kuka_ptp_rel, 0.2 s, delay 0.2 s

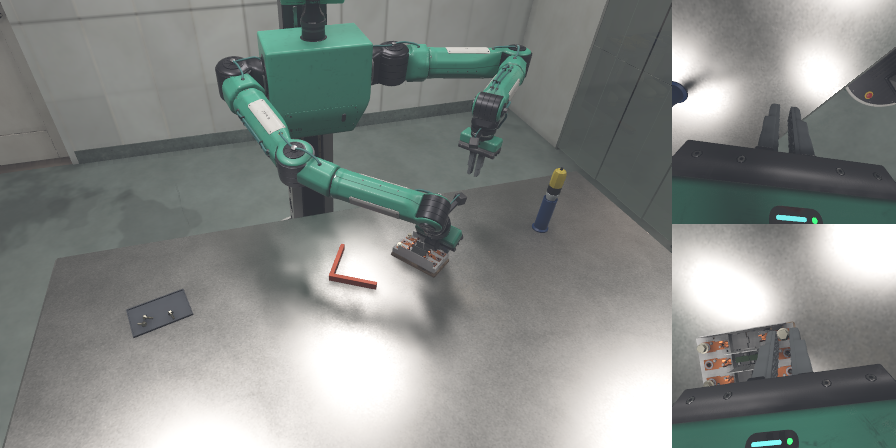R joints 78 -13 -85 39 -76 78 102, 636 223 66, -28 39 -88, 81 58 1, 14. L joints 83 81 -81 125 90 -92 -10, 434 401 153, 0 0 -100, -81 -58 1, 11. Torso joints 559. Base. Camera 1457 -287 943, -74 19 -65, 25 97 -1

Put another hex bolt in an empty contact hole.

R: PTP_REL {A1 0.02, A2 -1.15, A3 -0.22, A4 -2.07, A5 0.18, A6 1.11, A7 -0.40}
R: GRIP(8.8)
